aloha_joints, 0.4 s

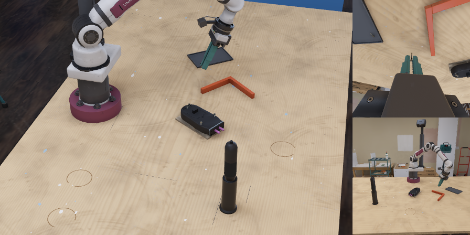R joints -36 53 77 -22 87 -18, 314 246 70, -35 -18 -92, 46 -89 0, 6. Camera 686 -1460 1160, -21 77 -60, 96 26 -1
[-0.629, 0.920, 1.339, -0.380, 1.521, -0.323, 0.08]

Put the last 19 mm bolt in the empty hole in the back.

[-0.424, 0.981, 1.275, -0.322, 1.751, -0.240, 0.00]
